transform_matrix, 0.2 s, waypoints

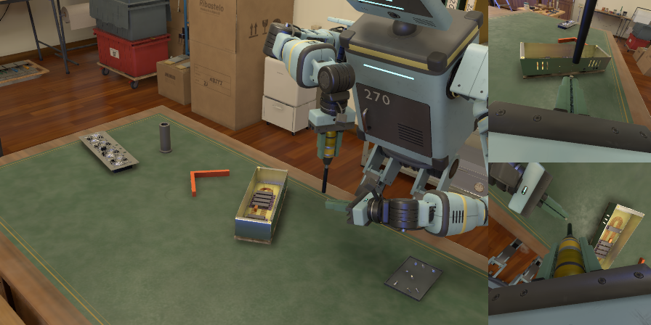R 499 51 265, 0 0 -100, 89 -45 0, 33. L 497 77 111, 17 -95 -25, -99 -16 -4, 2. Base. Camera 1550 775 918, -62 -62 -48, -71 70 2
right matrix: 0.454 0.891 -0.002 0.499 0.891 -0.454 -0.002 0.051 -0.002 -0.001 -1.000 0.265; gripper: 0.033
left matrix: 0.001 -0.986 0.168 0.497 -0.251 -0.163 -0.954 0.077 0.968 -0.042 -0.248 0.111; gripper: 0.002
base: 0.000 0.000 0.000

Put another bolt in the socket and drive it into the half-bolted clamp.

right matrix: 0.454 0.891 -0.001 0.499 0.891 -0.454 -0.001 0.051 -0.001 0.000 -1.000 0.266; gripper: 0.000
left matrix: 0.026 -0.985 0.172 0.497 -0.171 -0.174 -0.970 0.062 0.985 -0.004 -0.173 0.115; gripper: 0.000
